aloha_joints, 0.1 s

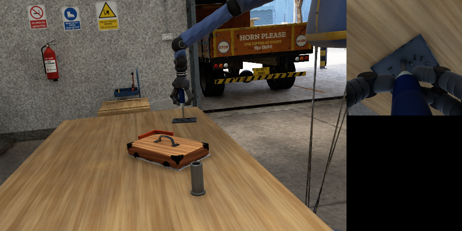R joints 79 52 -108 83 -62 -8 156, 782 -486 864, 4 -5 -100, 83 -56 6, 20, tips 0 -22 157, 15 20 160, -15 21 160. Torso joints 904. Base. Camera 543 1303 1222, 16 -96 -23, -99 -15 -8
[1.376, 0.901, -1.884, 1.456, -1.087, -0.140, 2.719, 0.13, 0.000, -0.022, 0.157, 0.015, 0.020, 0.160, -0.015, 0.021, 0.160, 0.904, 0.000, 0.000, 0.000]

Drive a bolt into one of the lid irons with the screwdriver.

[1.383, 0.910, -1.881, 1.467, -1.097, -0.140, 2.720, 0.04, 0.000, -0.008, 0.149, 0.015, 0.008, 0.154, -0.015, 0.008, 0.153, 0.904, 0.000, 0.000, 0.000]
